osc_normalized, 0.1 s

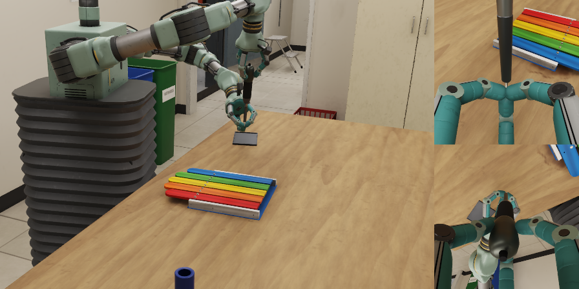R 534 55 1089, -5 23 -97, -99 -16 2, 28, tips 0 -25 144, 18 10 143, -18 10 143. L 527 101 889, 31 -81 -50, -75 -53 39, 0, tips 0 7 133, 7 -4 133, -6 -4 132. Base. Camera 624 -1564 1421, -11 94 -34, 99 12 2

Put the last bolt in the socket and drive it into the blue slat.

[0.000, 0.000, 0.000, 0.000, 0.000, 0.000, 0.81, 0.000, 0.000, 0.000, 0.000, 0.000, 0.000, 0.000, 0.000, 0.000, 0.000, 0.001, 0.006, 0.000, 0.000, 0.000, 1.00, 0.000, 0.000, 0.000, 0.000, 0.000, 0.000, 0.000, 0.000, 0.000, 0.000, 0.000, 0.000]
